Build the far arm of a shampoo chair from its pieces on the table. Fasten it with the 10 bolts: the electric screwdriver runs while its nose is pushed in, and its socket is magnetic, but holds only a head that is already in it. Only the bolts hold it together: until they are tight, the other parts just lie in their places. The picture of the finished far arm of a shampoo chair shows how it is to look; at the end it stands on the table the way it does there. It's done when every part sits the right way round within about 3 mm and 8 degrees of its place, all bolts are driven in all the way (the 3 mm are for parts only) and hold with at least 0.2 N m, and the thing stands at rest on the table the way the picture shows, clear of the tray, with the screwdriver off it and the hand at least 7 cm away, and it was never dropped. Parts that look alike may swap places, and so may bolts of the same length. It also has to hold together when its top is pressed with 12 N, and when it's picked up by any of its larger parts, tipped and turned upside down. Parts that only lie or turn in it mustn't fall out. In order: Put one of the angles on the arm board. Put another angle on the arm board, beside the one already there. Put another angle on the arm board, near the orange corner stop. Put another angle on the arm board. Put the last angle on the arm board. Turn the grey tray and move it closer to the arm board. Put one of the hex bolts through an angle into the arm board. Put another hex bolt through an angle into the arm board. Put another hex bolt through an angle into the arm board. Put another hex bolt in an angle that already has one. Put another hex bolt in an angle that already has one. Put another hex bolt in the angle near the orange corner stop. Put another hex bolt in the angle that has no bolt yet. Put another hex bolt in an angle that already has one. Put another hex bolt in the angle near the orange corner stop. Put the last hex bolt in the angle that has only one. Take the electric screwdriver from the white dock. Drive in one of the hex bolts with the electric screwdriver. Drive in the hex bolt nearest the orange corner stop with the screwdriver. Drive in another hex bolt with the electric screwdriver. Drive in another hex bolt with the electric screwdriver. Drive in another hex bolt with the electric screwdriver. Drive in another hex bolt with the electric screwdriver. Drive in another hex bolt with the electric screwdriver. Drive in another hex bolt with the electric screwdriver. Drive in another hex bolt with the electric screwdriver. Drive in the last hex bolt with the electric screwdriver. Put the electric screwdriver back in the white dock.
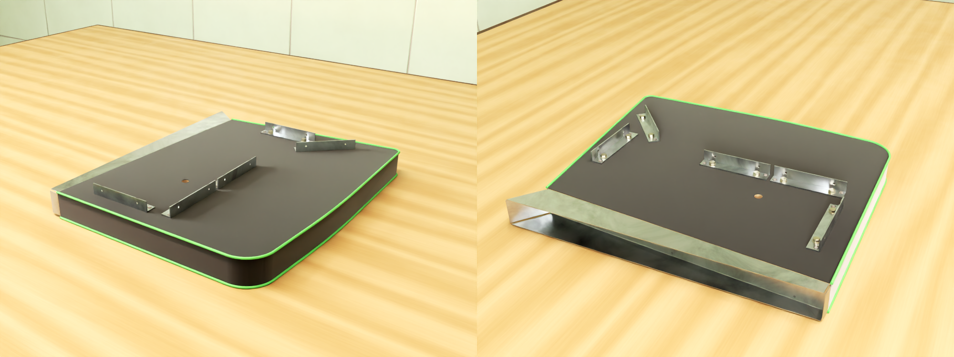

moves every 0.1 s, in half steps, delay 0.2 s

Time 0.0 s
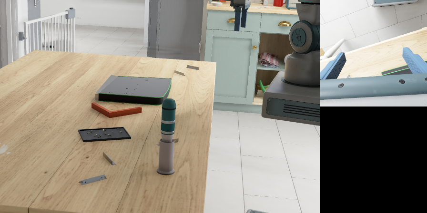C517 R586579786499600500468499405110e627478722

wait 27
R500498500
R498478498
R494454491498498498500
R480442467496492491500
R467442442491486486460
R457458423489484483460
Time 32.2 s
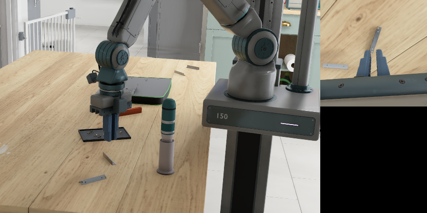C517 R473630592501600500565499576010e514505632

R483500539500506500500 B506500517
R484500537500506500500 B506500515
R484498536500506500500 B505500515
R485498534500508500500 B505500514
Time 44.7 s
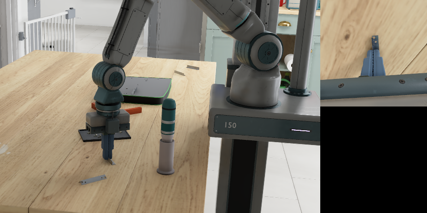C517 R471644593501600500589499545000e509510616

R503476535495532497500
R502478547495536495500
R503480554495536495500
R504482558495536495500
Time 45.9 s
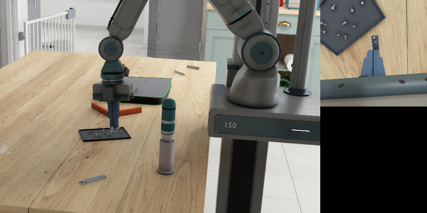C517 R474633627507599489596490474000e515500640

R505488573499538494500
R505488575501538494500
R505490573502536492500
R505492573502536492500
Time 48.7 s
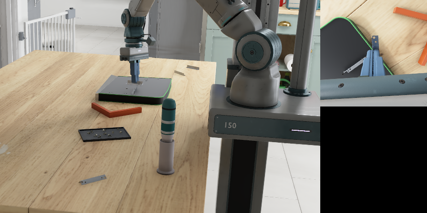C517 R485625730505599490438495422000e514512677

R509502555506536499500
R507504555504536499500
R506506550504538499500
R506506548506538499500
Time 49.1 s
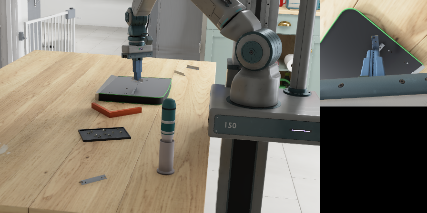C517 R486625742504600493419499442000e513516681

R507506546508536502500
R505508542506536501500
R504508540506536501500
R503510535506536501500
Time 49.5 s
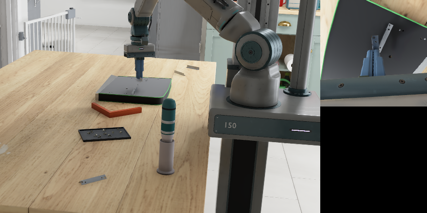C517 R487626752502600496406501466000e511521685

R505510534506538501500
R506514530505538503500
R505514526505536503500
R503516517504524501500
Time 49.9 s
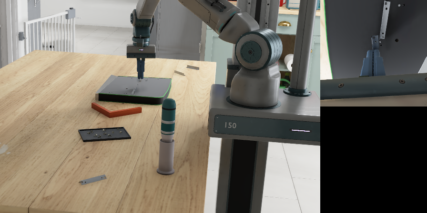C517 R488628758501600499400501490000e510526688

R500516508502510500500
R501510504
R502504500
hold
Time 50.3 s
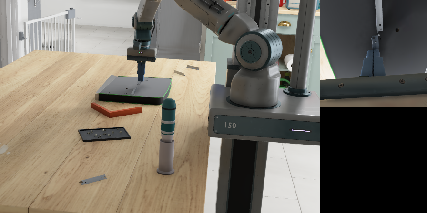C517 R488632762500600502400500509000e509529690

hold
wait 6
R498500500
R491506502
R487512503498500500500
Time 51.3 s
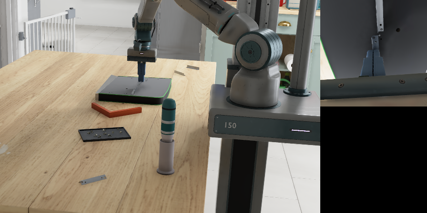C517 R488632762500600502400500508000e509530690

R487514503
R491512502
R496510501
R498508500
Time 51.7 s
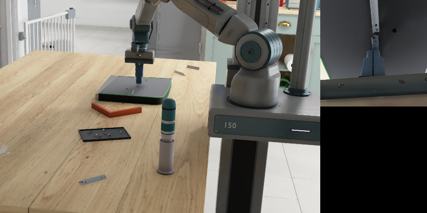C517 R486635763500600501400500508000e508532691

R500506500
R500506500
R500506500
R500504500
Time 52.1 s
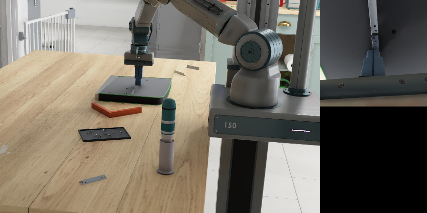C517 R485637763500600501400500508000e508534692

hold
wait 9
R500502500500500500514
R500500500500500500510
R500498500
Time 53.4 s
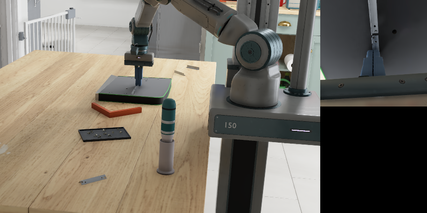C517 R485637763500600501400500508000e508534692

R500496500
R500490500
R500484500
R500474500
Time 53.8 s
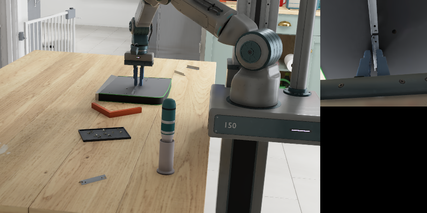C517 R485637763500600501400500508010e508534692

R500468498
R500472498
R500486500
hold
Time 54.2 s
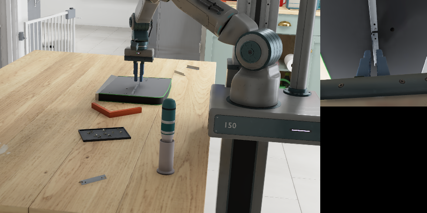C517 R485632763500600501400500508010e509531691

hold
hold
Re509492506
hold
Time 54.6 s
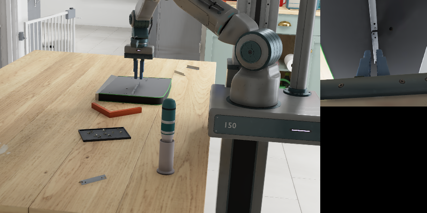C517 R485630763500600501400500508010e509530691

hold
hold
hold
hold
hold
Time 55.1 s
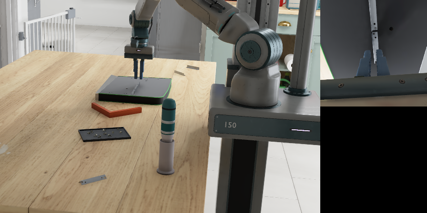C517 R485630763500600501400500508010e510529691

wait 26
R499492494500496500500
R500480482500490500500
R499472457500482500500
R496474430500472498500
R493480409498464498530
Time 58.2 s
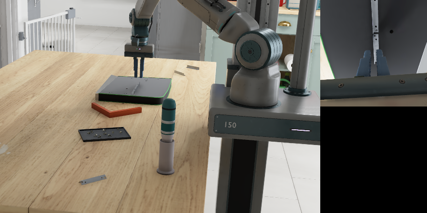C517 R485627760500600501400500503010e510527690

R491486396498462498500
R492488394498464498500
R490490394498466498500
R492492394498466498500
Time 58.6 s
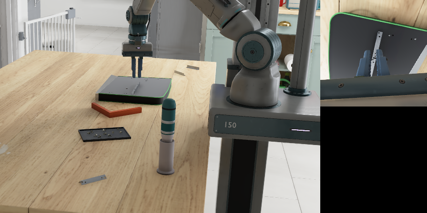C517 R484623740501600501403501478010e511515678

R494492394498466500500
R493494396498466500500
R491498398498466498500
R489500396498468498500
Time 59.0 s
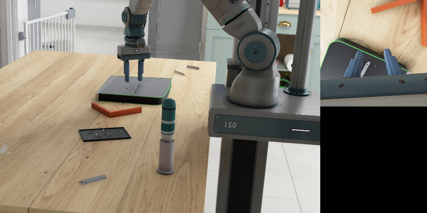C517 R483622721501600500410501456040e514505665

R490500392496468499500
R490500392498468500500
R490500394498468498500
R490502394498468498500
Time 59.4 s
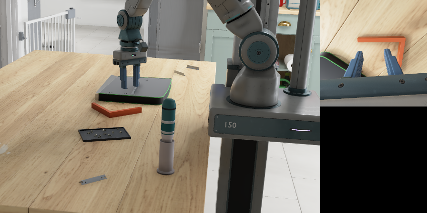C517 R481622698502600500424501435040e518499654

R491504396498468500500
R489502396498468500500
R490502392498470500500
R490504392498470500500
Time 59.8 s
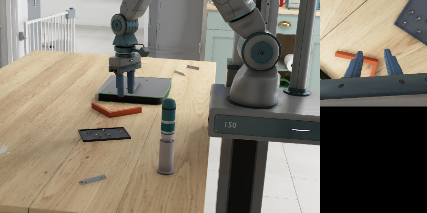C517 R479622673503600499444501417040e521496643

R492504394498468500500
R492504394498468502500
R490508394498470502500
R490510394498470500500
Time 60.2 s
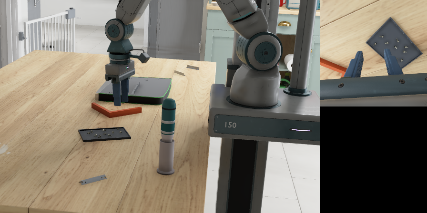C517 R477623650503600499465500406040e523495634

R489510396498470500500
R490508394498468502500
R490508392498468502500
R488506391498470502500
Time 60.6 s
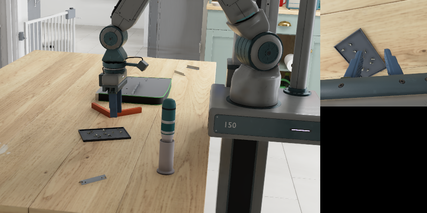C517 R475625627503600499487499401040e523496624

R488506391500470502500
R490506394500468502500
R492508394498468502500
R491510396498468502500
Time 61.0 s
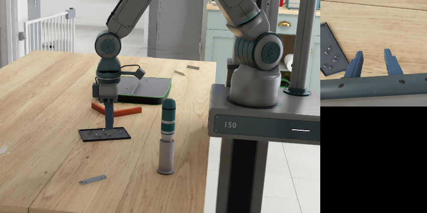C517 R472626604502600499510499401040e523498614

R491514396500466502500
R491518396500464502500
R490522400499464504500
R490524410499464504500
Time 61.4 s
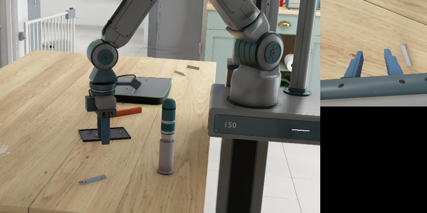C517 R471629581502600499535498406040e522504604

R492528421500462502500
R494530443500470502500
R496526471500486502500
R498514489
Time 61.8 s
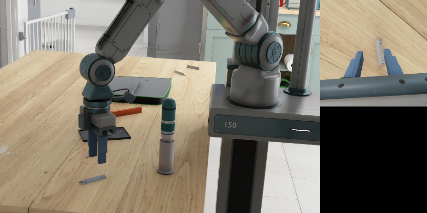C517 R469635563501600499559499419040e519512595

R500504498
hold
hold
hold
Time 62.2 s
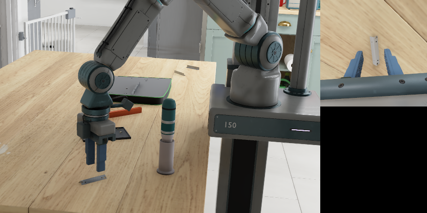C517 R468637561500600499562499421040e518515592

hold
hold
hold
hold
R500500500500498500500
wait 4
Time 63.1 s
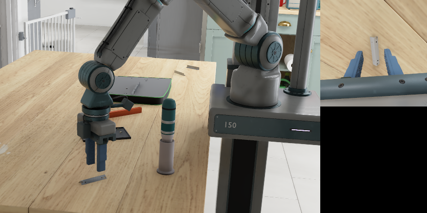C517 R468637561500600499562499422040e518515592

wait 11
R500492500498494500500
R498484500498484498500
R498482500496474497500
R498484498495468497540
R500488500493464494540
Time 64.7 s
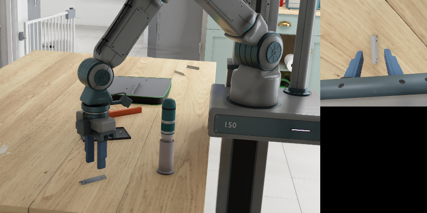C517 R468635561501600498568498427040e518514594

R498490500493462494540e478500536
R498492500493462494513
R498492498491464496500
R500494498491464496500
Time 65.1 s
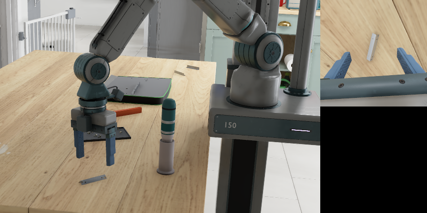C517 R468633561506600494585492448092e514513600

R500496500491464496500
R498498500489466496500
R498498500487466495500
R498500500486464497500
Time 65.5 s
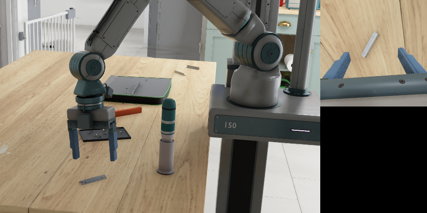C517 R467632561511599489596487474092e510514606

R496500497486464497500
R496502497486466499500
R498504500484466499500
R500506500484466501500
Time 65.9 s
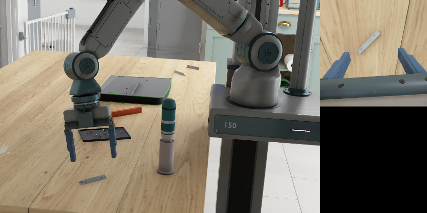C517 R466632560517597483598483502092e505516613

R498508500483466503500
R498510498483468503500
R496510497483468503500
R496512499483468505500
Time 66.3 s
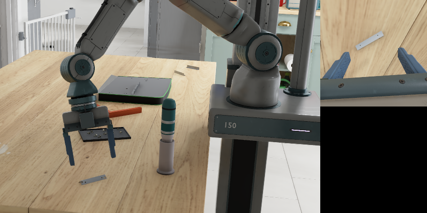C517 R466633560522595476595486529092e501520620

R498514500481468504500
R500520500480468506500
R500524500482470506500
R500522498489478504500
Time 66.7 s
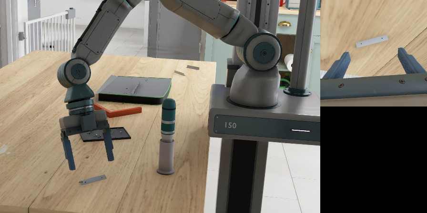C517 R465636560525592471587492549092e496525626

R500516500
R502508498
R502502500500500500500
hold
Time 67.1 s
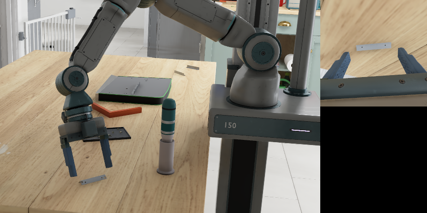C517 R465641560528590467578499563092e492531630

R500500500
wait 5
R500500500500500500492
R502504500
R502512498
R502518498
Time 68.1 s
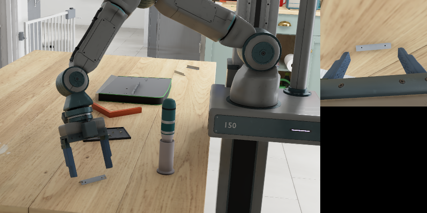C517 R465641560528590467578499563092e492531630

R500516498
R500512500
R500508500500500500476
R500506500
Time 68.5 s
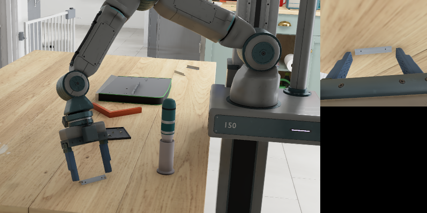C517 R465644559528590467578499563084e491533630

hold
hold
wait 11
R500496500505500503500
R500488500513500507500
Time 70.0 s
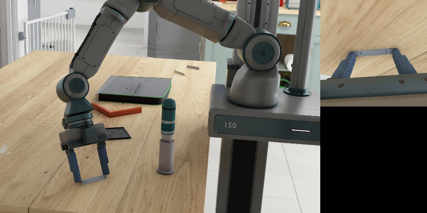C517 R465645559528590467578499563071e491534630

R500480498520500510500
R502480498528498512500
R502484498532498515500
R503486496533498517500
